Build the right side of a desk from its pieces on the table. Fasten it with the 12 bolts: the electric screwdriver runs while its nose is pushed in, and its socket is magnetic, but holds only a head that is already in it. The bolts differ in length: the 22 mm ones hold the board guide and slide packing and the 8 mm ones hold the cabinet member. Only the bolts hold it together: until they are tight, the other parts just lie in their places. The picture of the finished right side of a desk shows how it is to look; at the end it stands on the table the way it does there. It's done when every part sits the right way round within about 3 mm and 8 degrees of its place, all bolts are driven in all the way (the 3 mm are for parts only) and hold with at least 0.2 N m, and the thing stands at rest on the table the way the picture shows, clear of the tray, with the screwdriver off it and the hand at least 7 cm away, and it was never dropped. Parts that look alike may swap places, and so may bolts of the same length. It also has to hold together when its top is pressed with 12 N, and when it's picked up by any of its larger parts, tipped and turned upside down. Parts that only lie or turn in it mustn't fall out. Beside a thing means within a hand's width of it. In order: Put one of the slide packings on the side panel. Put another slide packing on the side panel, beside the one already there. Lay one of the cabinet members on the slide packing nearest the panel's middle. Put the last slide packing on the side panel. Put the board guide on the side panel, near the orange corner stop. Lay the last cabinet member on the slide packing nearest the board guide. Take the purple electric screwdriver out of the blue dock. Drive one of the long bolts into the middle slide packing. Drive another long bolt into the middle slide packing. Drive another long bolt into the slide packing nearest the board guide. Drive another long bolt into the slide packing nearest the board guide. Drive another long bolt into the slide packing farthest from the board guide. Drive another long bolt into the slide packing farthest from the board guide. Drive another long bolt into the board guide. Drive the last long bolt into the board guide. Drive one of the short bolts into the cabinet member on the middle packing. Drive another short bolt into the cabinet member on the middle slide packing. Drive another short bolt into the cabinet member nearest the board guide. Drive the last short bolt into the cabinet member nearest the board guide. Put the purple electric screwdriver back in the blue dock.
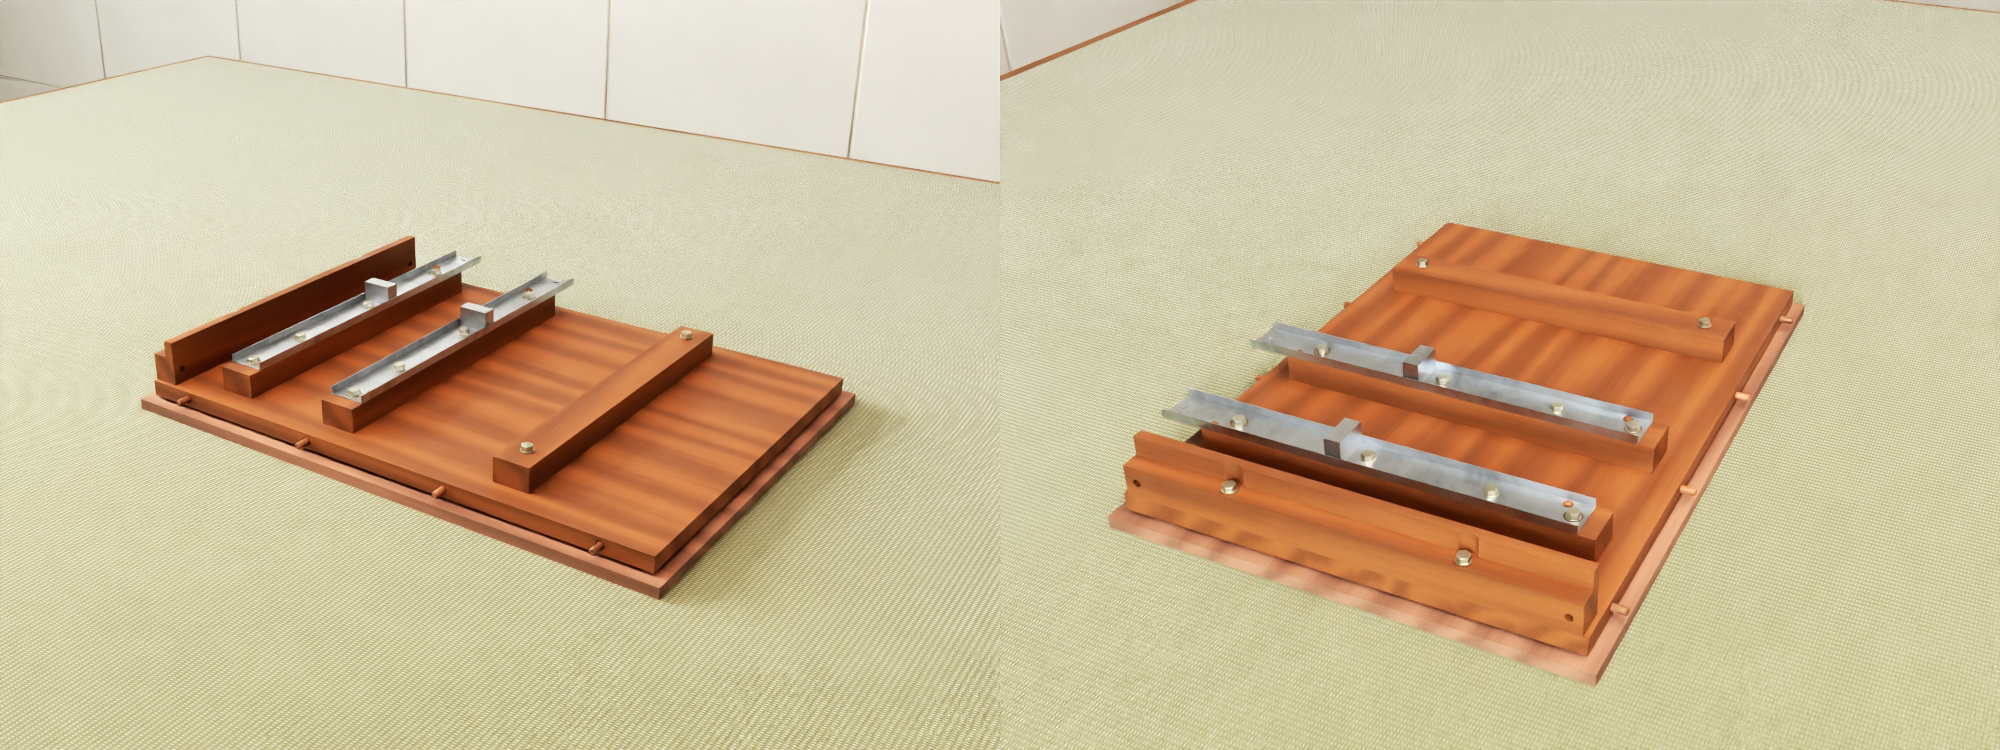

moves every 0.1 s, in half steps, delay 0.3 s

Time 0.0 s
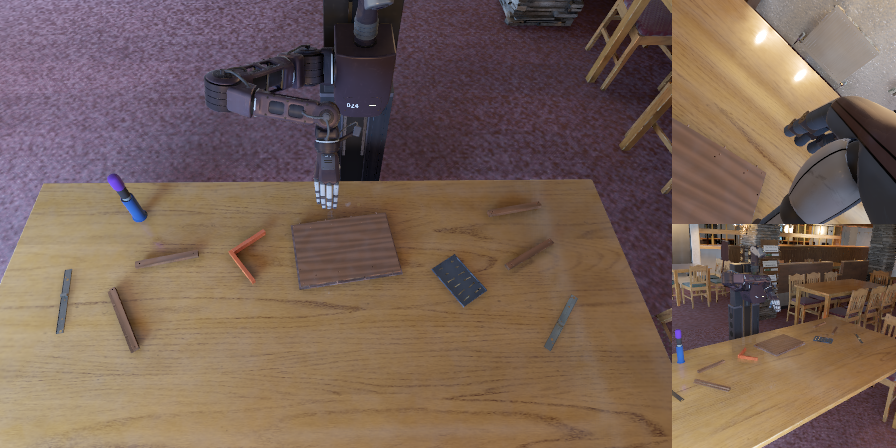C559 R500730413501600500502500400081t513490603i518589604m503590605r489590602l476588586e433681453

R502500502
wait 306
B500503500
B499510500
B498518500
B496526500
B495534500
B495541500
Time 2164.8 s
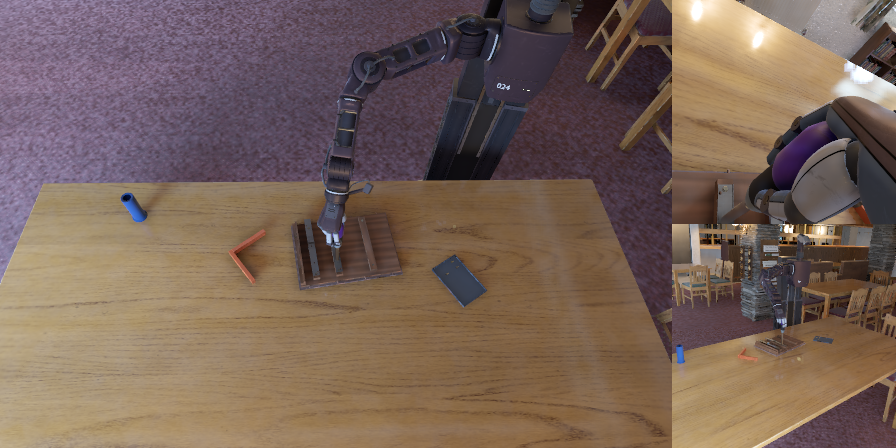C559 R504756392515599494462500407020t513521605i520552604m505556604r492536547l482535542e522685476

Rt501528489m500489496
R500504500t501525491i498493498m500490497
R500500500t500518495i499495499m500493498
Rt500506498i500498499m500497499
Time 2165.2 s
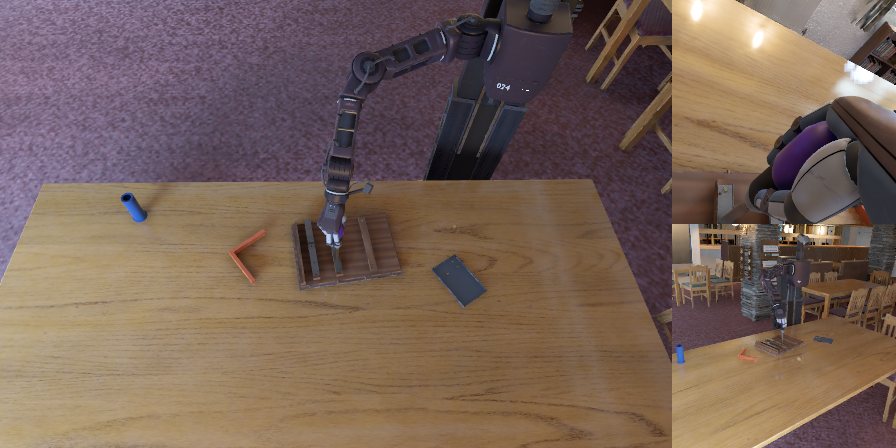C559 R504756392515599494462500407020t513522604i520552604m505556604r492536547l482535542e522685476

R502502500t500499500i500501500m500501500
Rt500498500i500503500m500503500
Rt500498500
hold
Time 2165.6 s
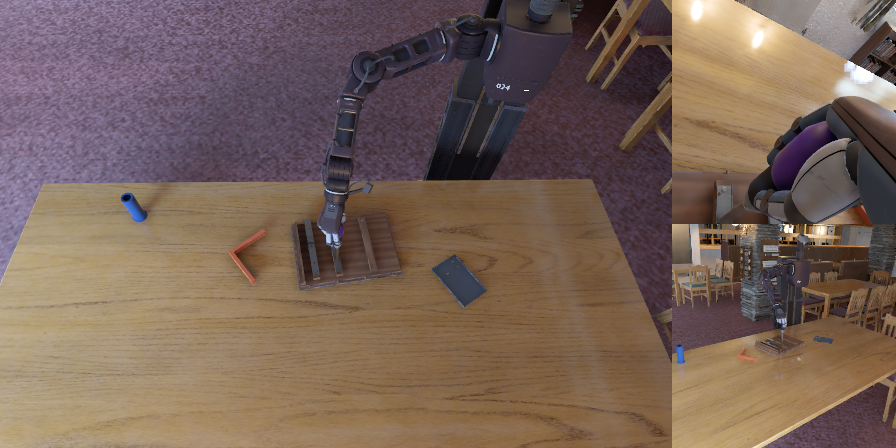C559 R504756392515599494462500407022t513520604i520553604m505557605r492536547l482535542e521685476

Rt500496500i500504500m500501500r500499501l500499501
Rt500497499i500505500m500502500r500497503l501498502
Rt500498500i500505501r500498507l500499503
Rt499500500l500499503
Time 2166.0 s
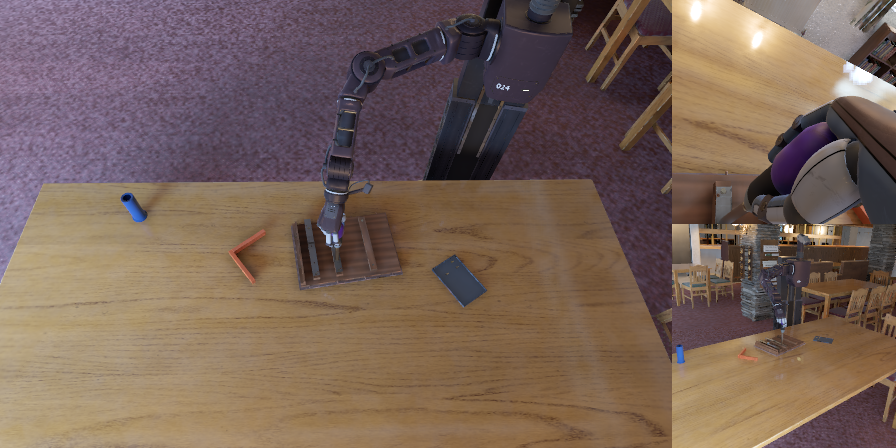C559 R504756392515599493462500408028t513517605i520556604m505560605r492536547l482535542e521685476

Ri500502500m500501500r500500506l500499505
Ri500501500r500500506
Rt500501500r500501506
R502502502502500502500r500502505
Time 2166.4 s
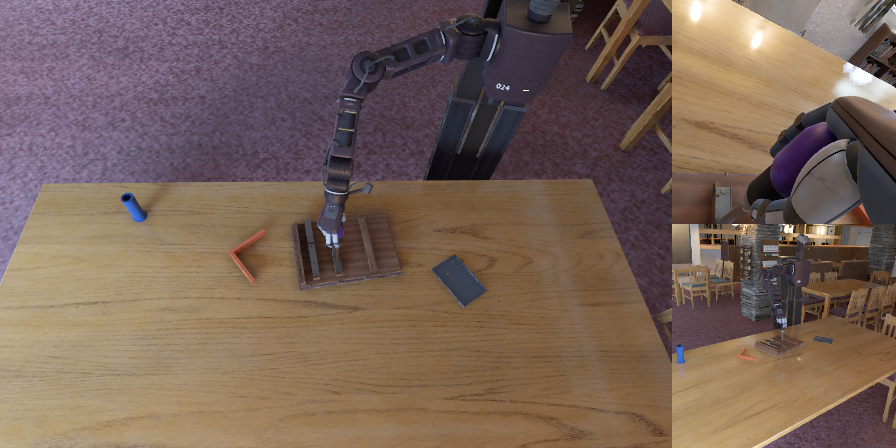C559 R504756392515599493462500407034t513515604i520561605m505561605r492533553l482533546e521685476

Rr500501501l500500501
Rt500506499i499498500m500498500r500500498
Rt501512498i499495499m500495499r500500497l501501498
Rt501517496i499492498m500493498
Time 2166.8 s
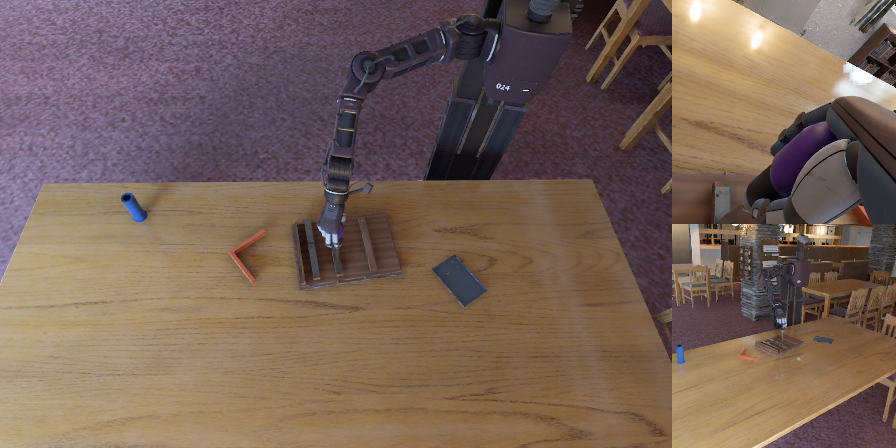C559 R504756392514599494462500407034t512515604i520562605m505562605r492534559l482533549e522685476

Rt501512497i500495499m500496499r500500497
Rt501513497i500497500m500498499l500500498
Rt501515496m500497499r500500497
Rt501517496i499496499m500494499l500500498
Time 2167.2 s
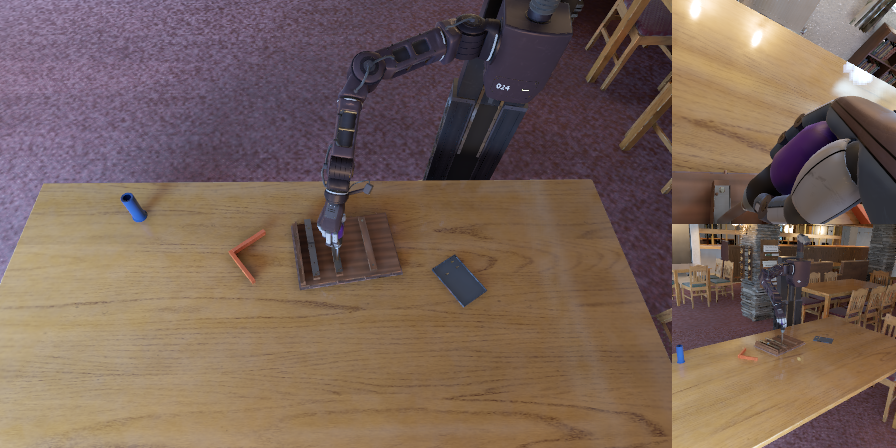C559 R504756392514599494462500407024t513520604i519556604m505557604r492534556l482533548e522685476

Ri499495499r500500498
Rt501517496r500500498l500501498
Ri500496499r500500498
Rr500500498l500501498
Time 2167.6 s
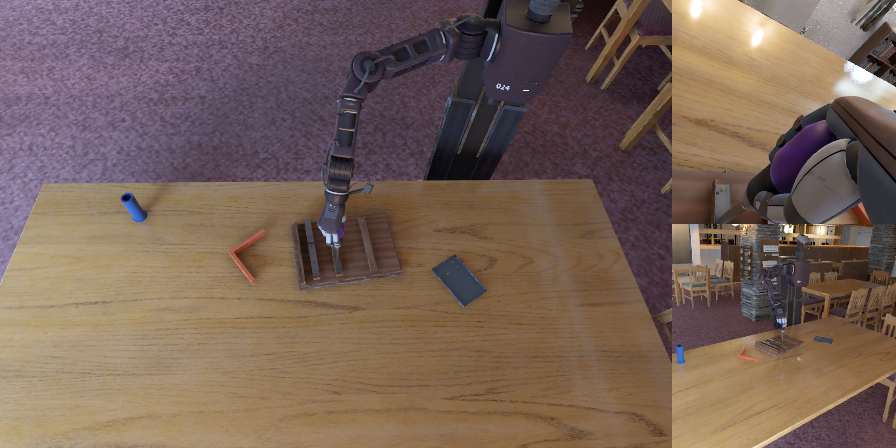C559 R504756392514599495462500407023t513520604i519554604m505556604r492534553l482534546e522685476

Rr500500498
Rr500500498
Rr500500498
Rr500501498
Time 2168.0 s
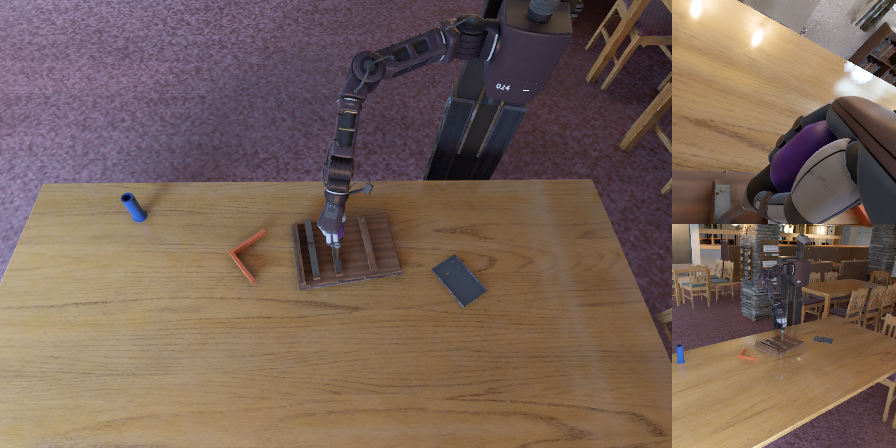C559 R504756392514599495462500407022t513520604i519554604m505556604r492534551l482535544e522685476

hold
Rr500501498
R502504502498496500500
R502502502498492500500r500501499
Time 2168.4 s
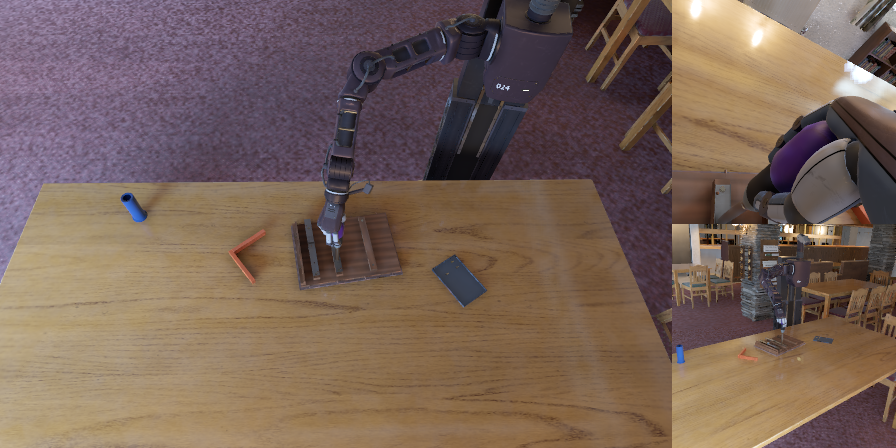C559 R504756392514599495462500407022t513520604i519554604m505556604r492535548l482535543e522685476

R502500500500484500500
R502498500500478500500t500518495
R502494500500476500500
R502492500500482500500t500517495
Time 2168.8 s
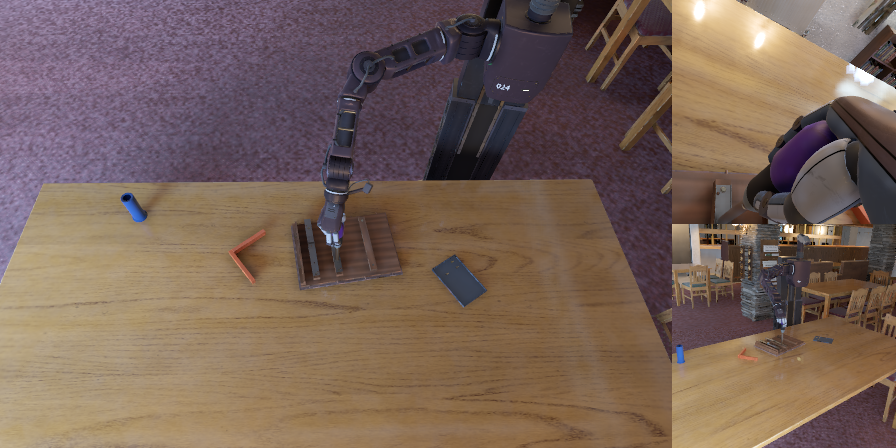C559 R504756392514599495465500406022t514520604i519554604m505556604r492536547l482535543e521686476

R502488502498496500500m500494498
R502486500498510500500
R504482502498516502500
R506480502498514502500
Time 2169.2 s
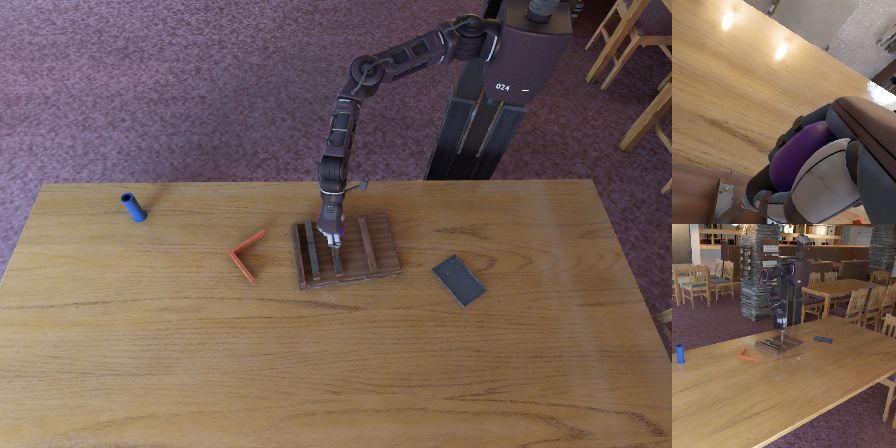C559 R504755392515599498478501402022t514521604i520555604m505557604r492536547l482535543e522688476

R504486504498510500500
hold
hold
hold
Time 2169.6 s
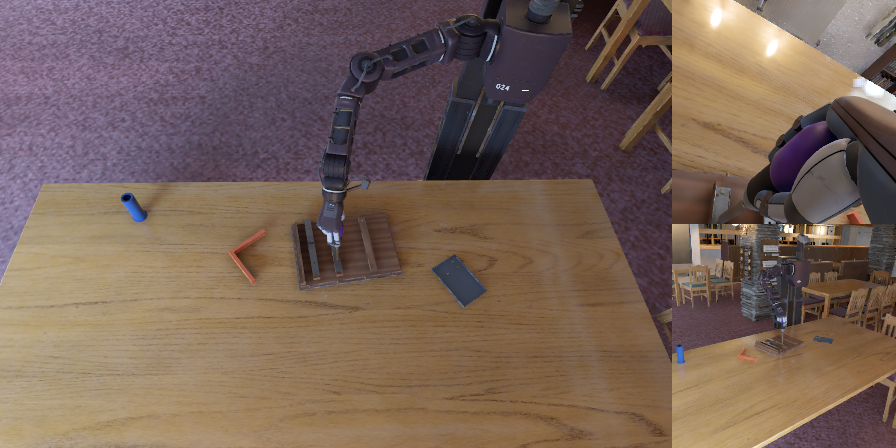C559 R504753392514599495470500405022t513521604i520555604m506557605r492536547l482535543e521685477

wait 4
Rm499493497
hold
hold
hold
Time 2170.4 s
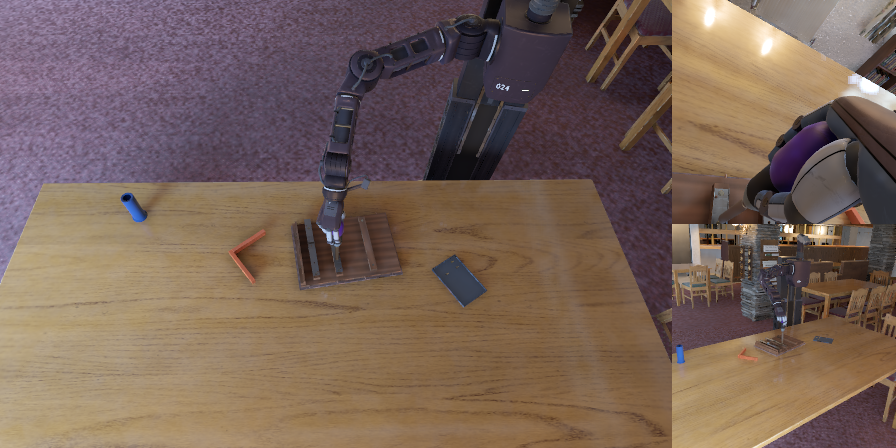C559 R504753392515599495468500405022t513521604i520555604m506557605r492536547l482535543e521685477

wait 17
Ri499495499
hold
hold
hold
hold
Rt500516496
hold
hold
hold
hold
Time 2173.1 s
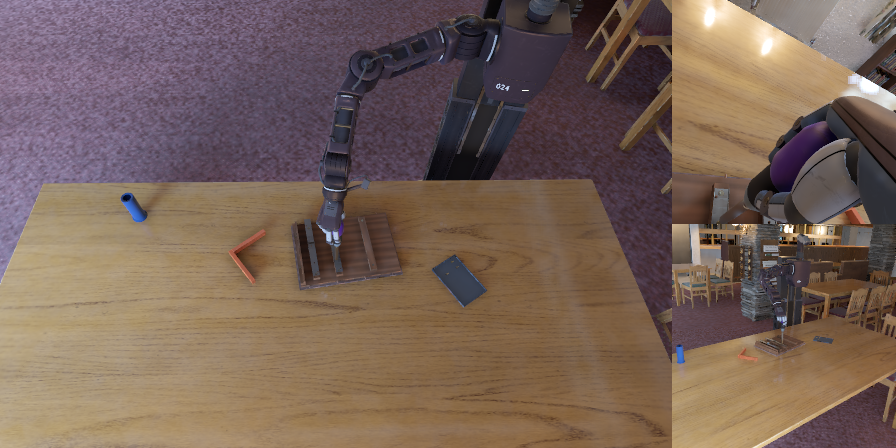C559 R504753392515599495468500405022t513521604i519555605m505557604r492536547l482535543e521685477

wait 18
Rm501493497
hold
hold
hold
hold
hold
hold
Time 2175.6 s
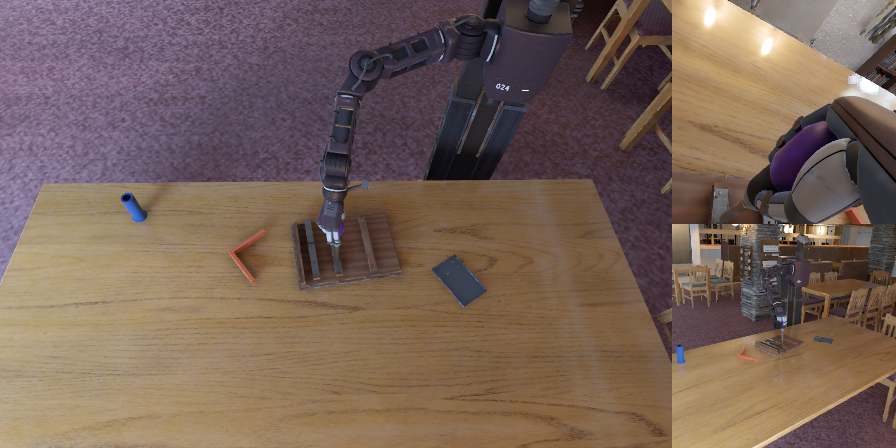C559 R504753392515599495468500405022t513521604i519555605m506557604r492536547l482535543e521685477

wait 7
Rt501516495m499493498
hold
hold
Ri499494498
hold
hold
hold
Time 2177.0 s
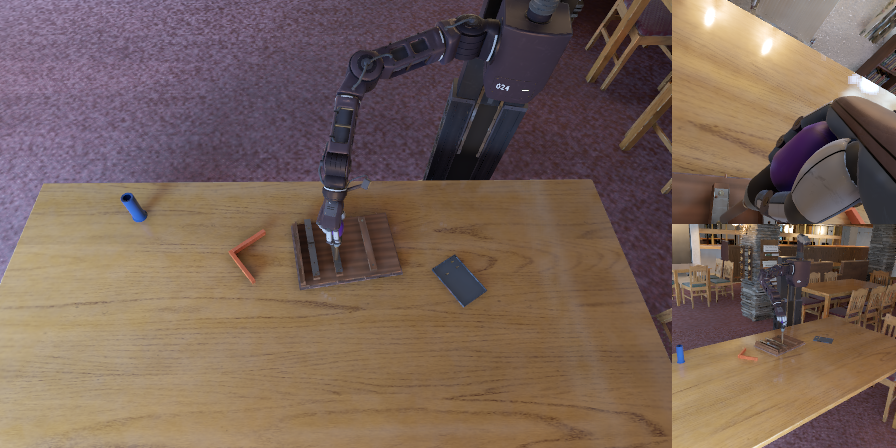C559 R504753392515599495468500405022t513521604i519555604m505557604r492536547l482535543e521685477

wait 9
R504492502
R508484502
R518476500502496502500
R528468500502490502500
R542468499500482500500m500492497e496482506
R556474501500474500500
R570480499500466500500
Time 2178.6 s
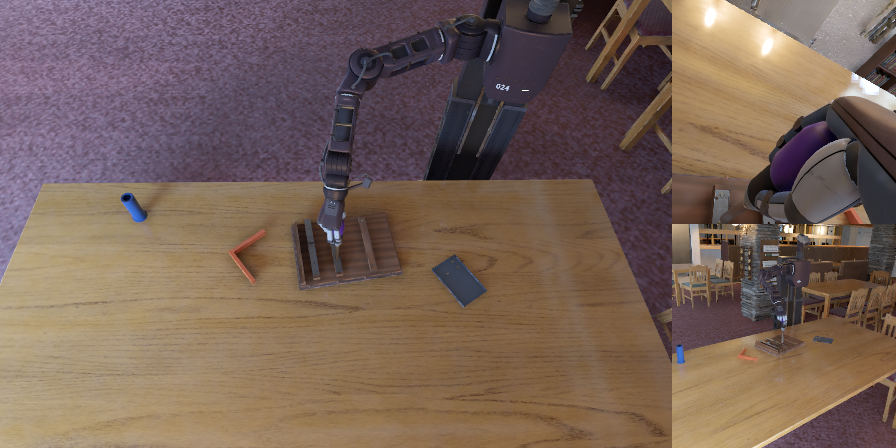C559 R505750392514599496470500405022t513521604i519555604m505557604r492536547l482535543e520683478

R574488497500462500500
R576494499500460500500
R574498497500460500500
R574496497500460500500
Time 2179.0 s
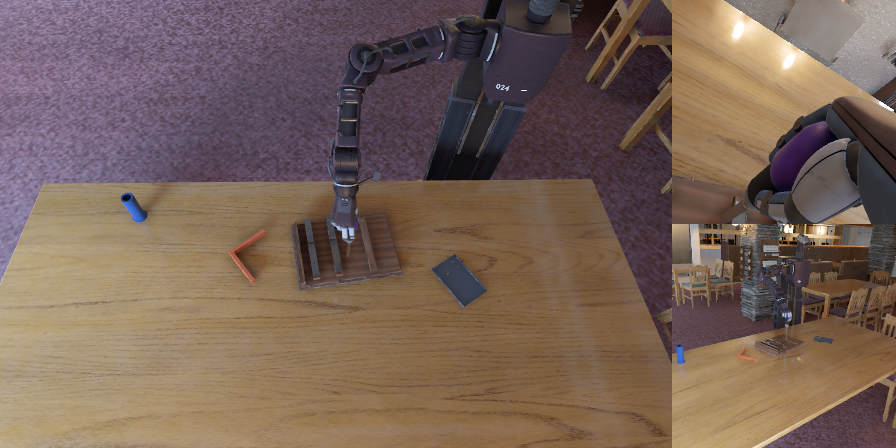C559 R518746391515599499491500400022t513521604i519555604m505557604r492536547l482535543e520681479

R578498499500460500500
R578496499500460500500e508502484
R578496501500458500500
R576496501500458500500
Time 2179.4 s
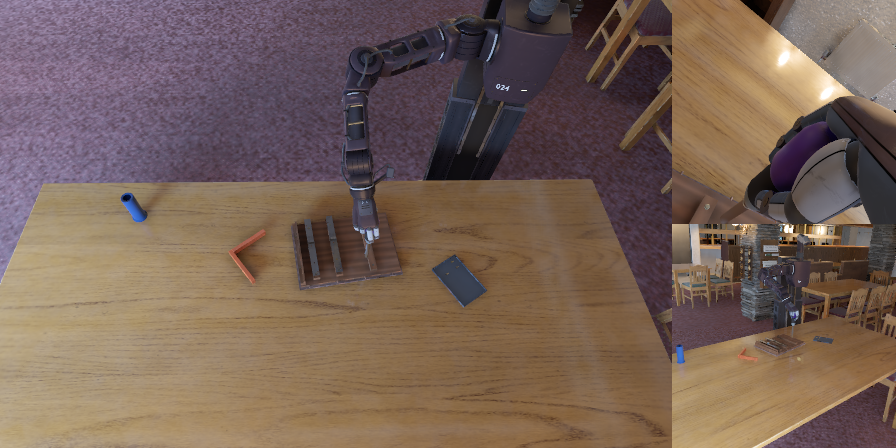C559 R532746391514599503518500402022t513521604i519555604m505557604r492536547l482535543e521683476

R572496501500460500500
R574498499500462500500t501515496
R574496499500460500500
R576496499500460500500e519504466
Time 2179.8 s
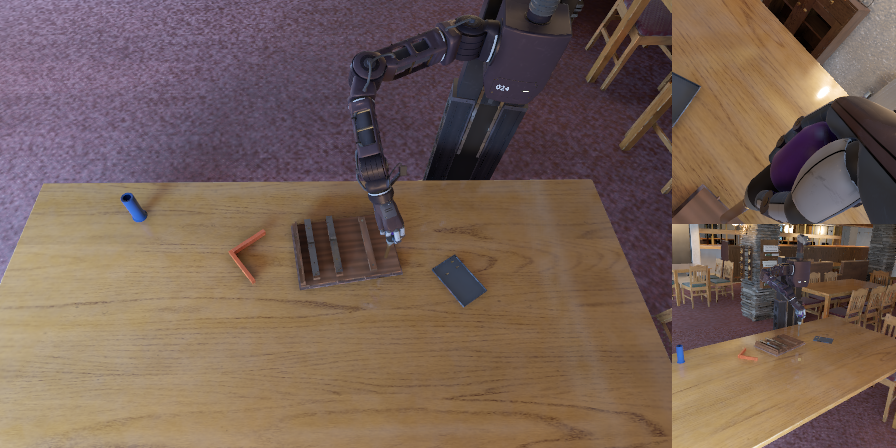C559 R545746391513599506542500409022t513521604i519555604m505557604r492536547l482535543e523684472

R574496499500460500500
R574496499500462500500
R576496499500460500500
R578496497500460500500
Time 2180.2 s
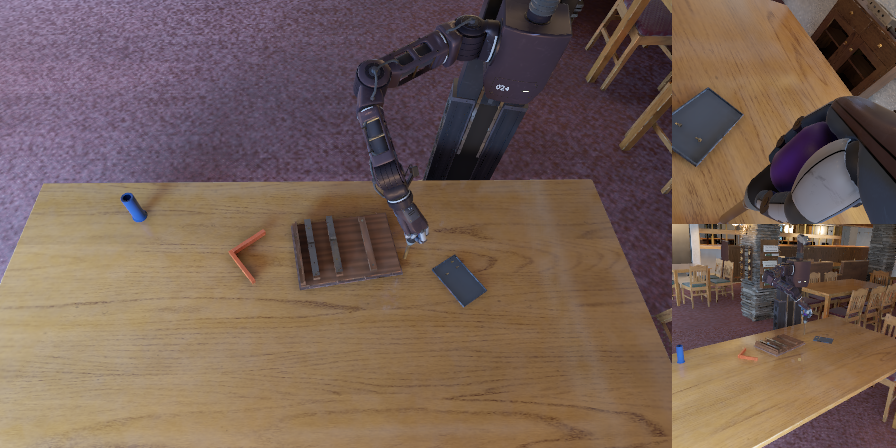C559 R559746390510599509565501424022t513521604i519555604m505557604r492536547l482535543e527685465

R578496499500458500500e535506457
R576498499500460500500
R574498501498460500500
R574498499500462500500
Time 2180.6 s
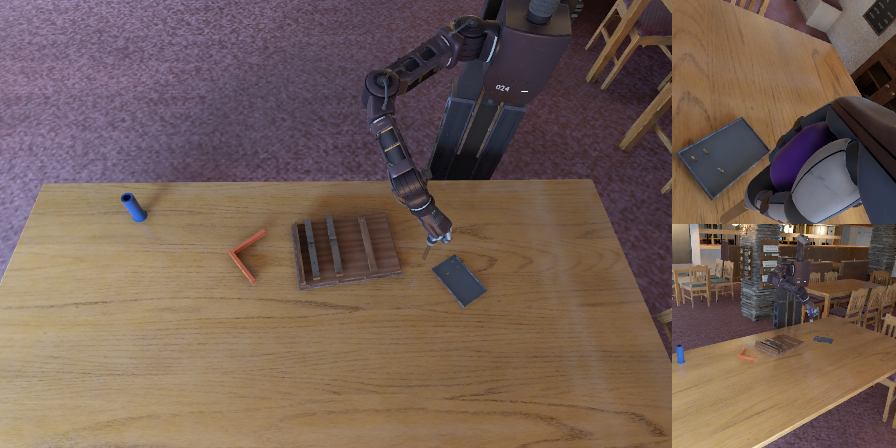C559 R574746390507599512583501444022t513521604i519555604m505557604r492536547l482535543e533687457

R574498499500460500500
R570506497500462500500e553506455
R562520497500466500500
R548532499500476502500
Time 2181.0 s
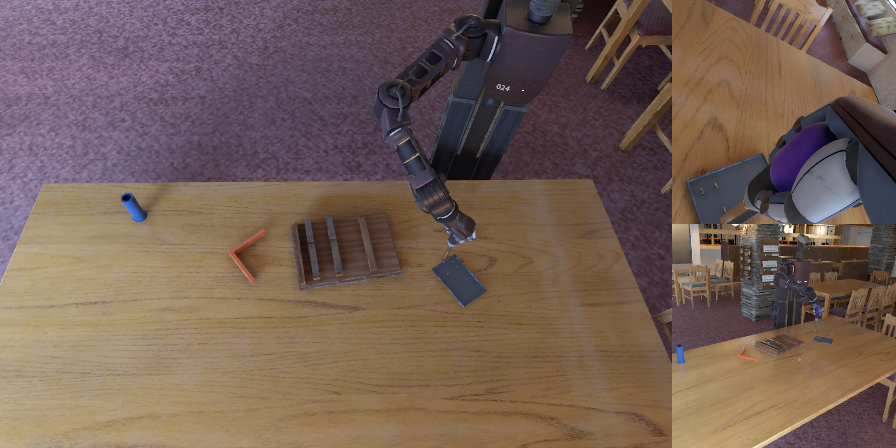C559 R589746390503599514596501471022t513521604i519555604m505557604r492536547l482535543e542689449

R530542504498484500500
R516542504498492500500
R506536504
R504522502
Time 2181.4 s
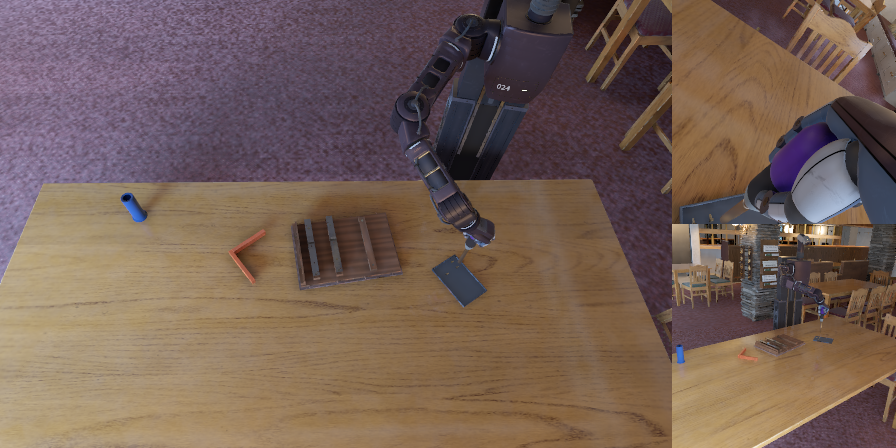C559 R598751389501599514599501488022t513521604i519555604m505557604r492536547l482535543e550693443

R502510502
hold
hold
R502496500
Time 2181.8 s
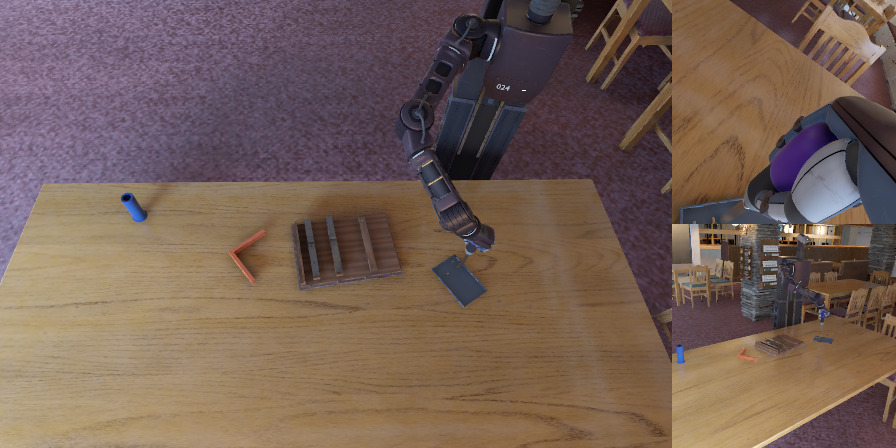C559 R599757390501599514600501491022t513521604i519555604m505557604r492536547l482535543e552696443

hold
hold
hold
hold
hold
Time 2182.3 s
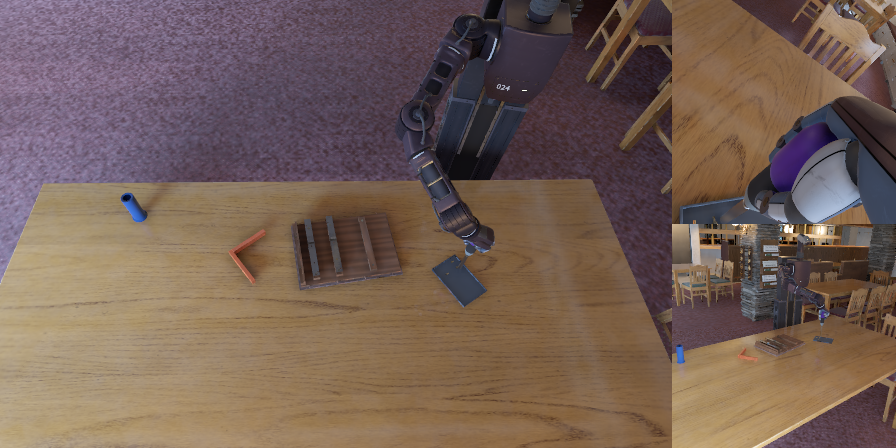C559 R599758389501599513600501490022t513521604i519555604m505557604r492536547l482535543e552696443

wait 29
R502498504
R500498504
R498500506
R498502508
R498502510
R498502510
R500502508
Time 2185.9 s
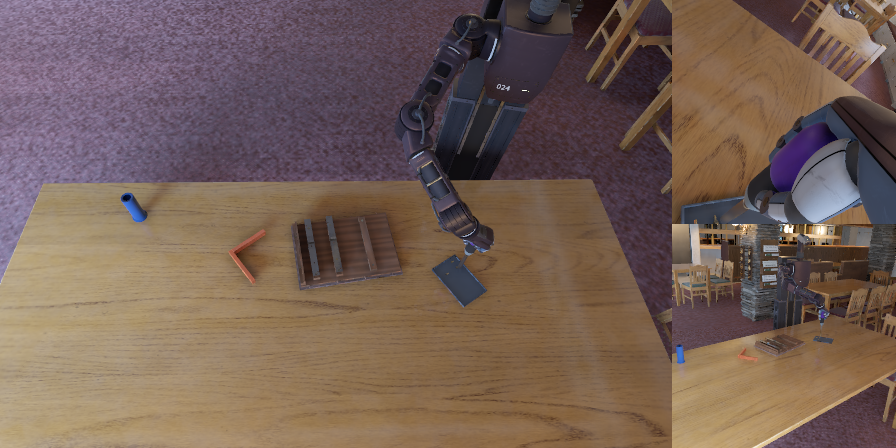C559 R599758390501599513600501490022t513521604i519555604m505557604r492536547l482535543e551696443

R502504504
R502504502
hold
R502502502
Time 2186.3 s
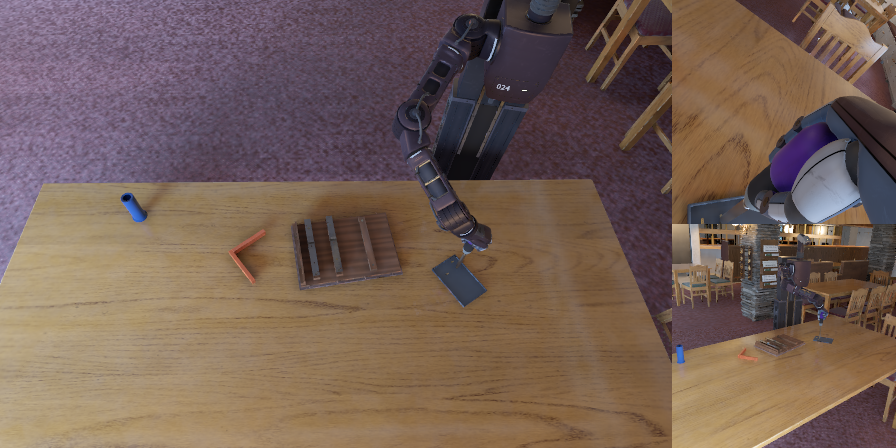C559 R598759391501599513600501490022t513521604i519555604m505557604r492536547l482535543e550697444

hold
R502502502
hold
R502502502
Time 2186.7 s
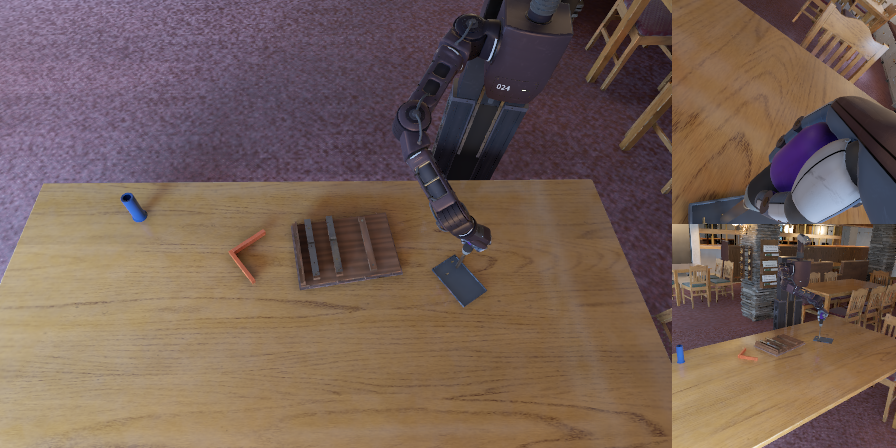C559 R598760391501599513600501490022t513521604i519555604m505557604r492536547l482535543e551698444

R502502502
R502502502
R502496502
hold
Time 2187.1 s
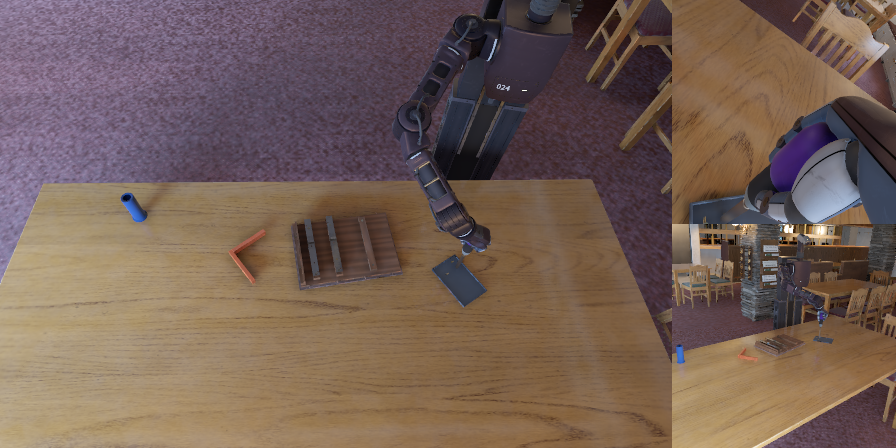C559 R598761391501599513600501490022t513521604i519554604m505557604r492536547l482535543e551698444

hold
hold
hold
hold
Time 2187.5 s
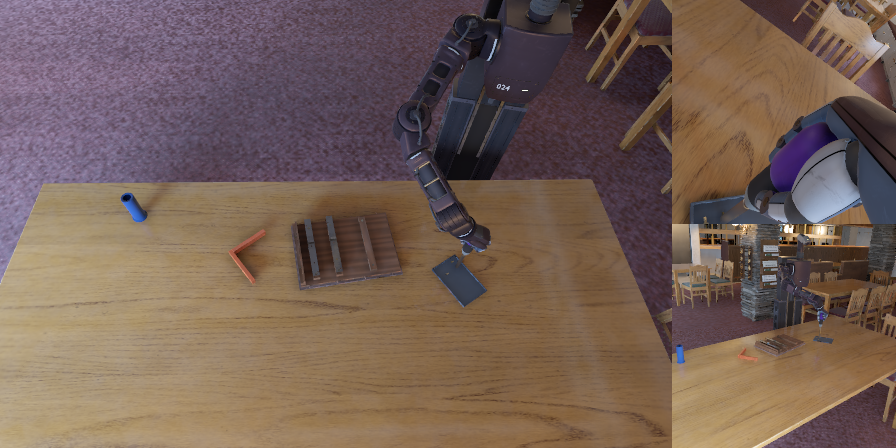C559 R598761391501599513600501490022t513521604i519554604m505557604r492536547l482535543e551698444

hold
hold
hold
hold
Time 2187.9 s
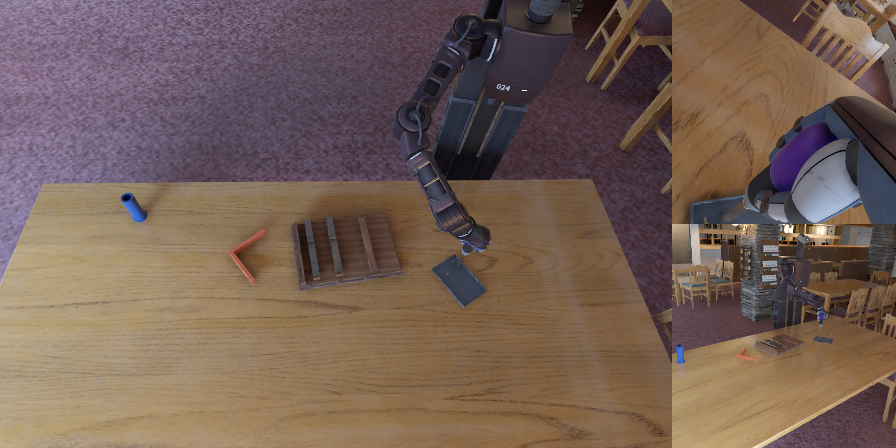C559 R598761391501599513600501490022t513521604i519554604m505557604r492536547l482535543e551698444

hold
hold
hold
hold
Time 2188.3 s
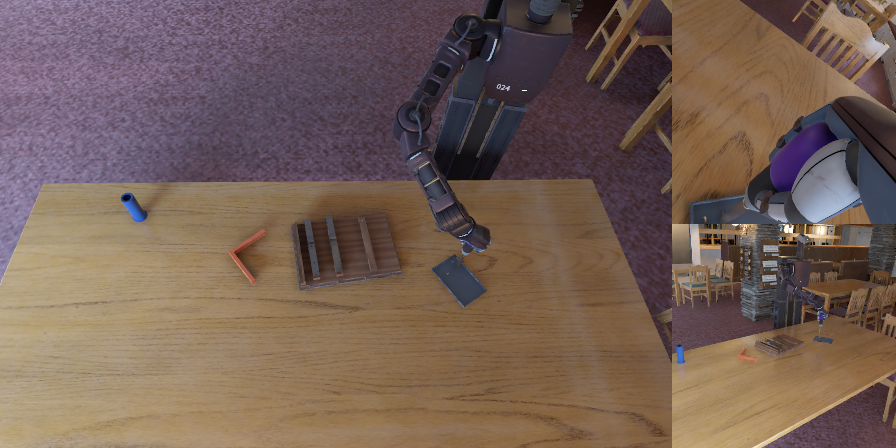C559 R598761391501599513600501490022t513521604i519554604m505557604r492536547l482535543e551698444

hold
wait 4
R506498496500508500500
R514498490500522500500
R520498486500534500500
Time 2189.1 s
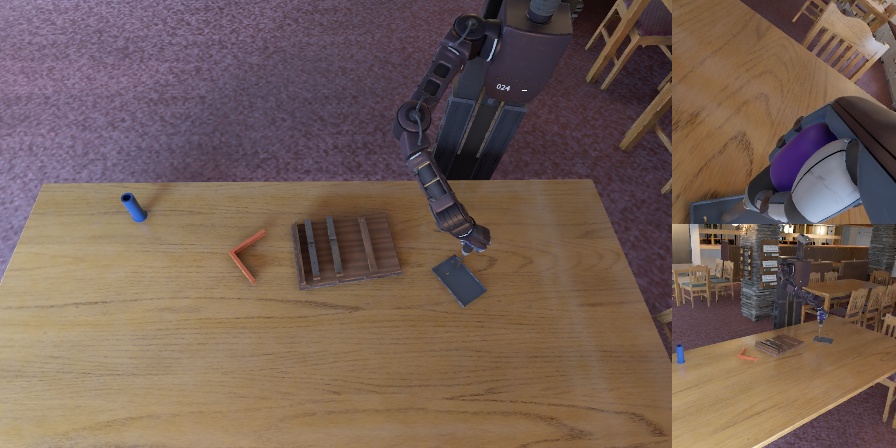C559 R598761391501599513600501490022t513521604i519554604m505557604r492536547l482535543e551698444

R520498484500540500500
R520498482500540500500t500515496
R520498482500540500500
R522498482500540500500
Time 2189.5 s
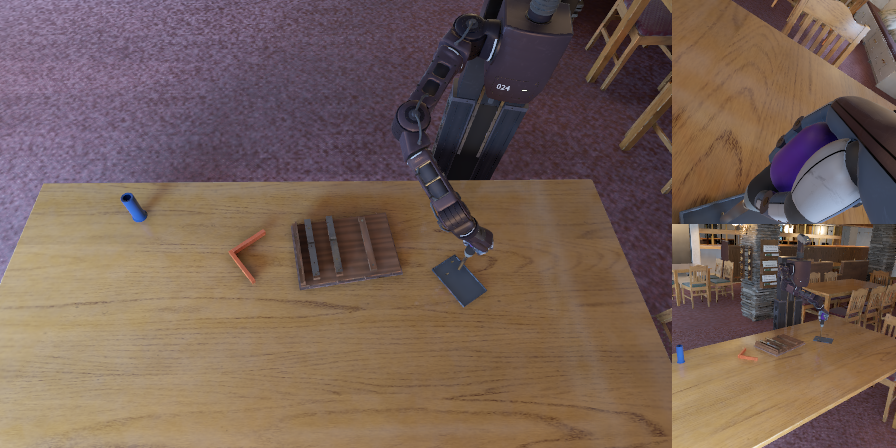C559 R601761388504599513595501468022t513521604i519554604m505557604r492536547l482535543e550698445

R524498484498540502500e500478494
R524498484498540502500
R520498486498540500500
R518498482500540498500e510468486
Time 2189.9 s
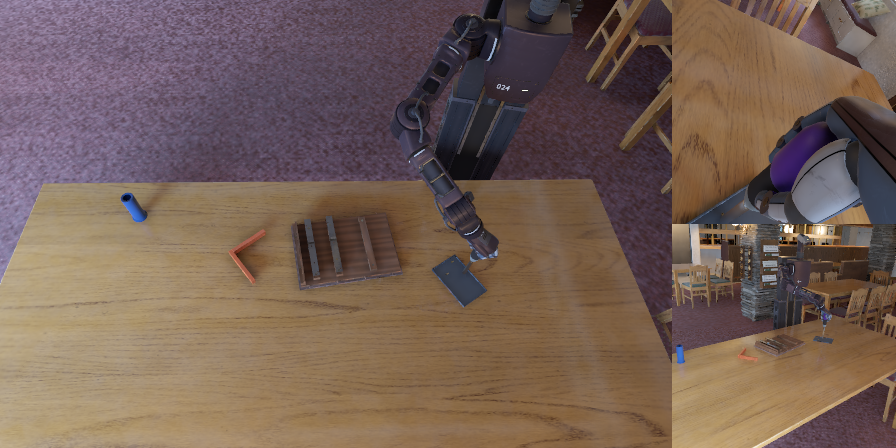C559 R605761385506599512585501447022t513521604i519554604m505557604r492536547l482535543e549695444

R520498482500540500500
R520498482500540500500
R520498484500540500500
R520498486500540500500e526476484
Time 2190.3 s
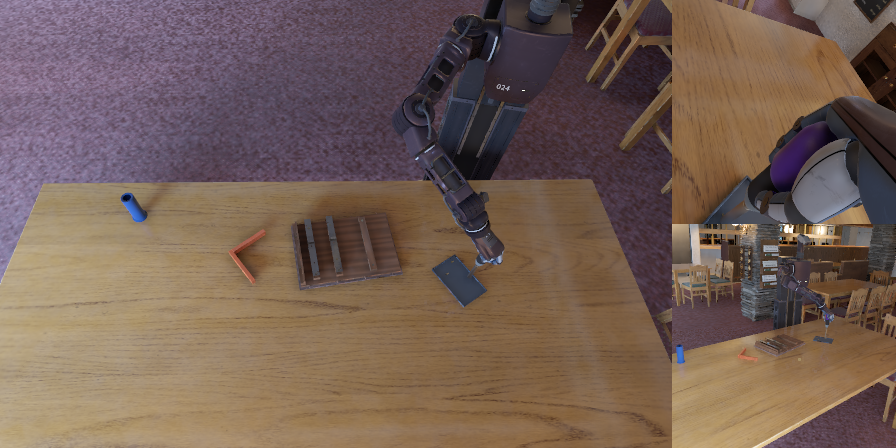C559 R608761381509599510567501426022t513521604i519554604m505557604r492536547l482535543e552689441

R520498484500540500500
R520498482500542500500t501515496
R520498484498542500500
R520498484498538500500
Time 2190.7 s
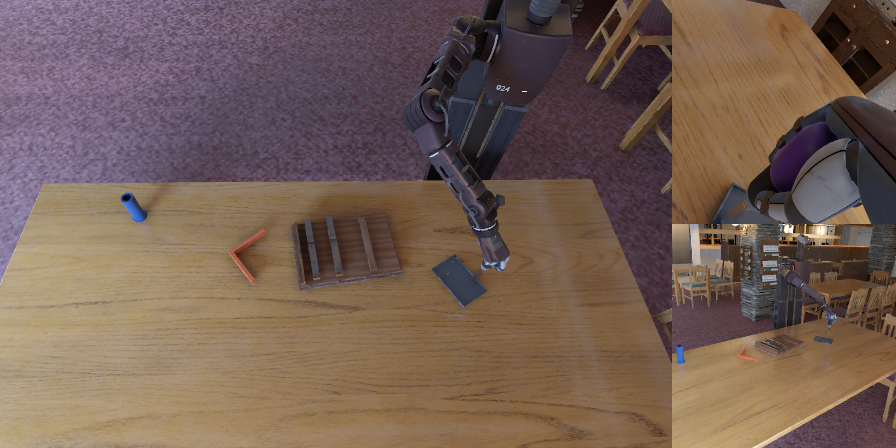C559 R612761377512599508546501411022t513521604i519554604m505557604r492536547l482535543e557683438

R522496482498534500500
R522496486498524500500
R524496490
R520498494500504500500
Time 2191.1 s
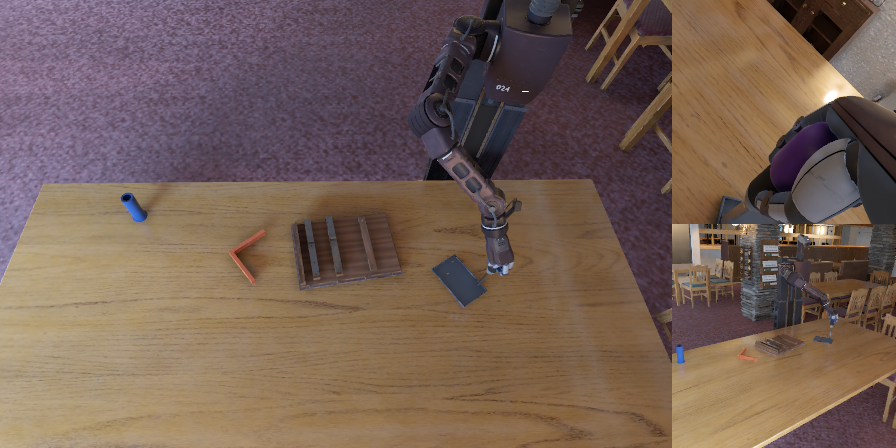C559 R615761374513599504522501402022t513521604i519554604m505557604r492536547l482535543e560687436

hold
hold
hold
hold
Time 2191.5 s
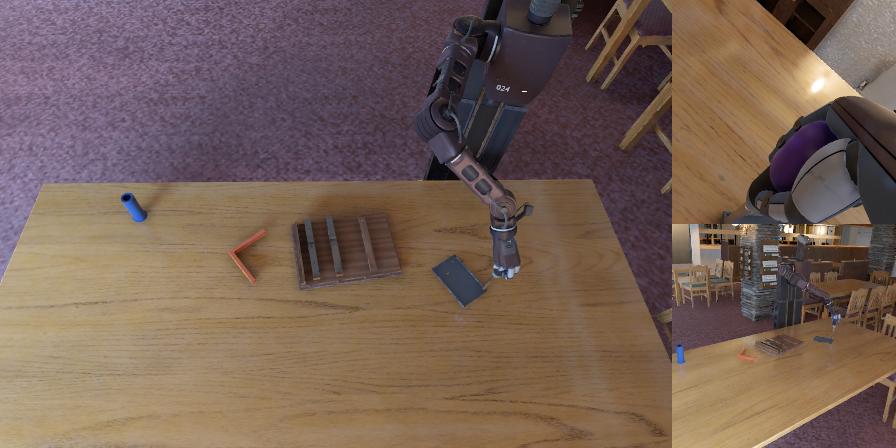C559 R618761372513599503516501401022t512521604i519554604m505557604r492536547l482535543e564688435

hold
R504496502
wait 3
R502498502
hold
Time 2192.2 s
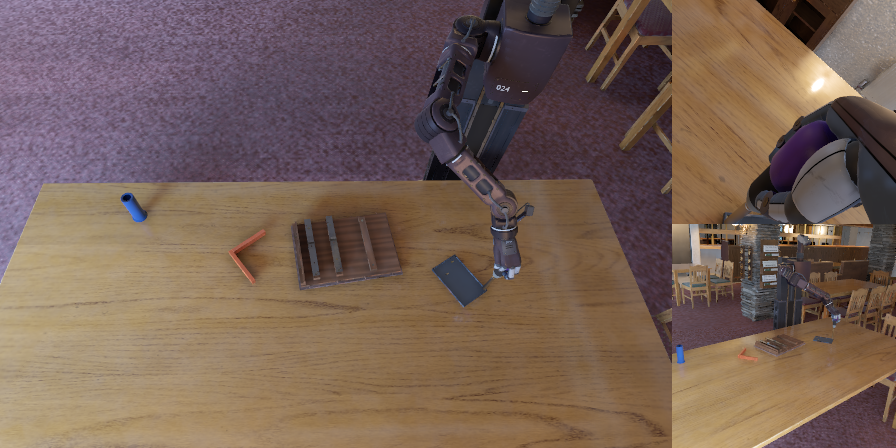C559 R619761372513599503516501401022t512521604i519554604m505557604r492536547l482535543e564688435

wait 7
Rt502515496
hold
hold
hold
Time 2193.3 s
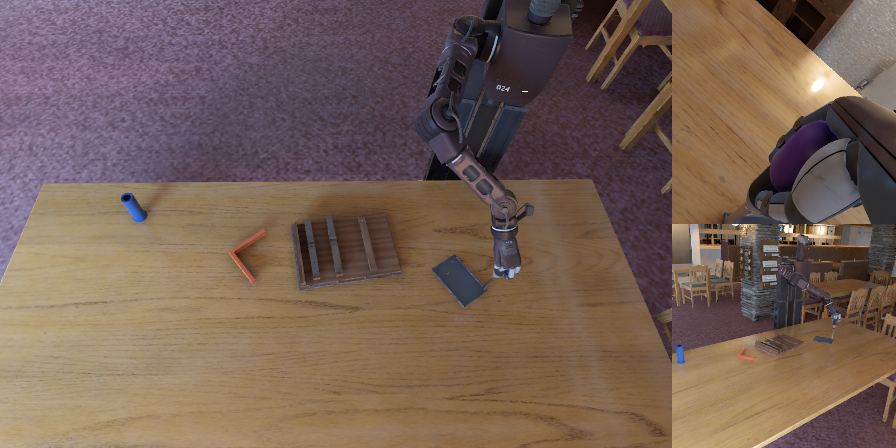C559 R618761372513599503516501401022t513521604i519554604m505557604r492536547l482535543e564688435

hold
hold
hold
hold
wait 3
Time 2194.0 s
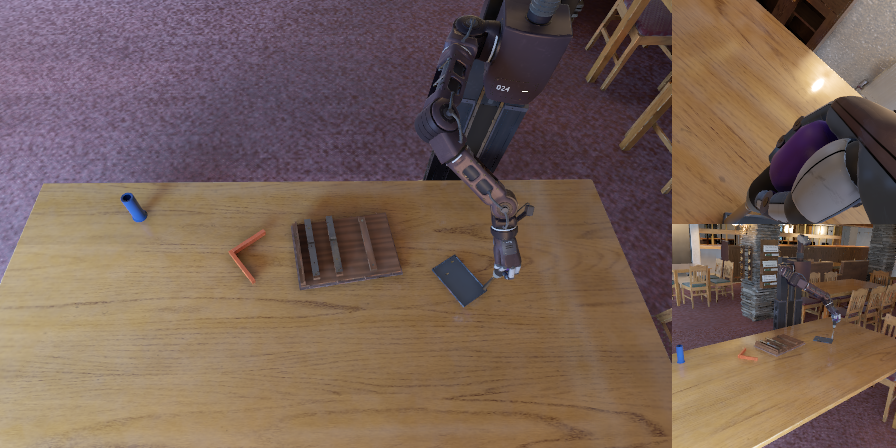C559 R618761372513599503516501401022t513521604i519554604m505557604r492536547l482535543e564688435

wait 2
R504498504
R506498504
R508498504
R508498504
R506498504
R506498504
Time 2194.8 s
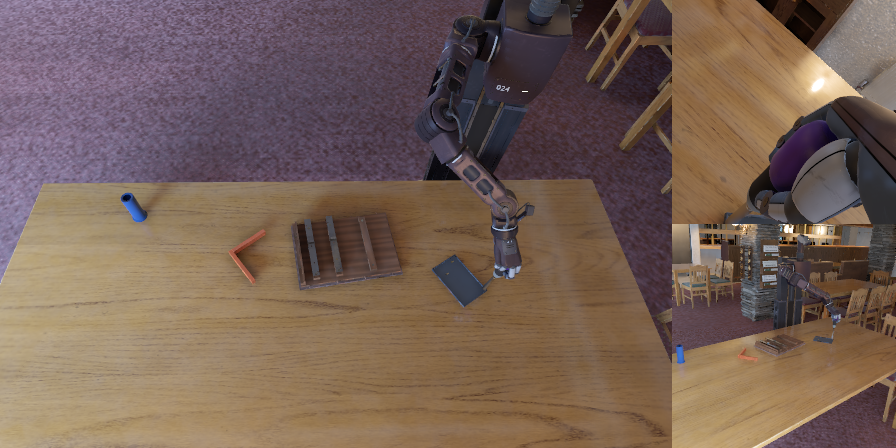C559 R619761372513599503516501401022t513521604i519554604m505557604r492536547l482535543e564688435

hold
hold
hold
hold
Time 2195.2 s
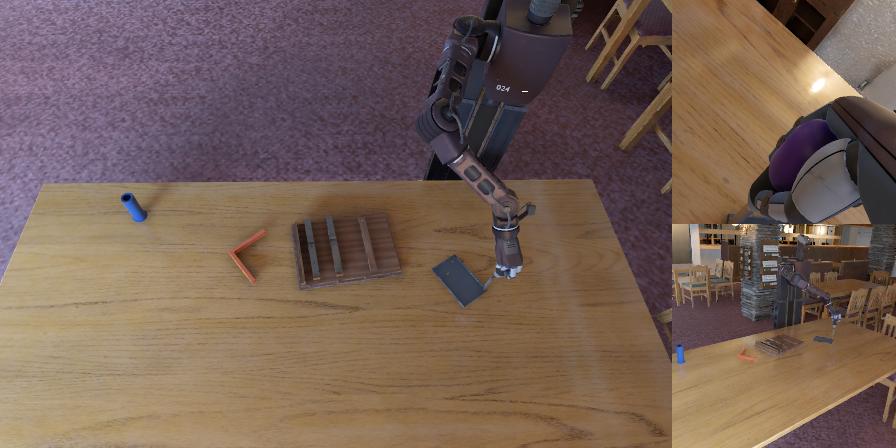C559 R620761372513599503516501401022t513521604i519554604m505557604r492536547l482535543e564688435

hold
hold
hold
hold
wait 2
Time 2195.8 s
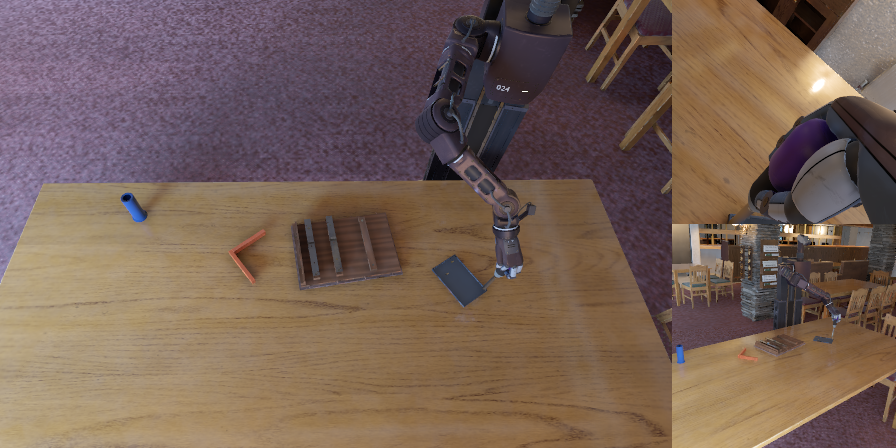C559 R620761372513599503516501401022t513521604i519554604m505557604r492536547l482535543e564688435

hold
hold
hold
hold
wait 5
